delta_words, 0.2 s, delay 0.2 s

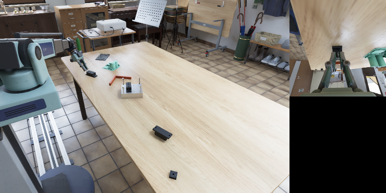R -464 623 1343, 53 79 -31, 50 0 86, 11. Base. Camera 1428, 0 55 84, 100 -1 0

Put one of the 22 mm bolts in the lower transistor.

R down 4 near 1 tipaway 0 close 3
